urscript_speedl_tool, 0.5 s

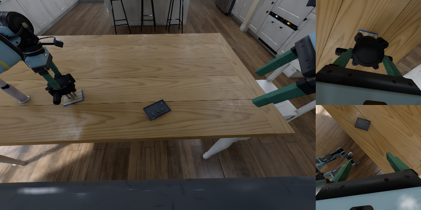R 246 200 204, -37 91 21, 48 0 88, 102. L -447 361 402, 2 100 -8, 42 -9 -90, 88. Base. Head -1 54. Camera 1248, 0 81 59, 100 0 0

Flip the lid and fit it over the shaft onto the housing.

speedl(in_tool([0.000, 0.000, 0.000, 0.00, 0.00, 0.00]), a=5) # right
rq_move(18) # right
speedl(in_tool([0.001, -0.002, 0.005, 0.00, 0.00, 0.00]), a=5) # left
rq_move(74) # left
set_base([0.000, 0.000, 0.000])
set_head([0.00, 0.00])
